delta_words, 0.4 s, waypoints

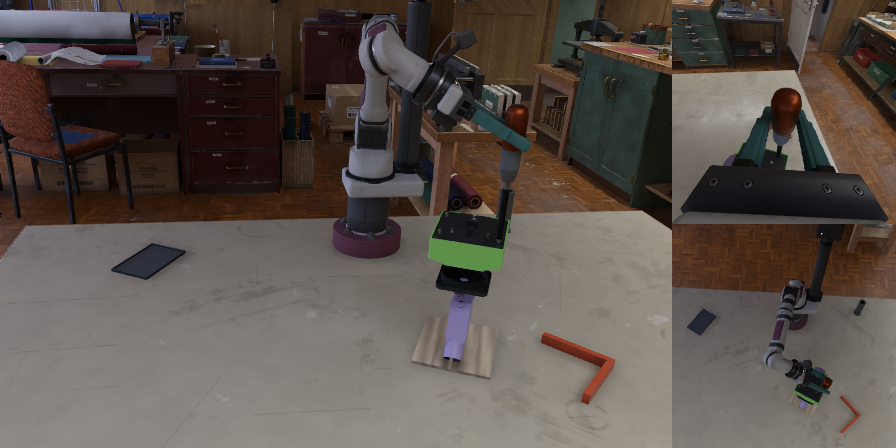R 286 254 915, 88 47 -10, -11 -1 -99, 34. Camera 674, 1 40 92, 100 -3 0

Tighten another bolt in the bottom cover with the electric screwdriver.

R down 8 tipaway 0 close 34
